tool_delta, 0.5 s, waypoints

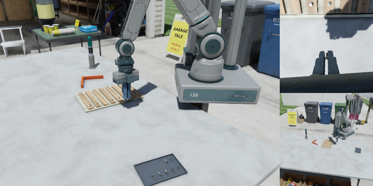R -61 479 932, 1 100 -8, 84 3 55, 6. Base. Camera 556, 0 44 90, 100 0 0

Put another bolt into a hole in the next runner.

R582573497496460497494 B500500500
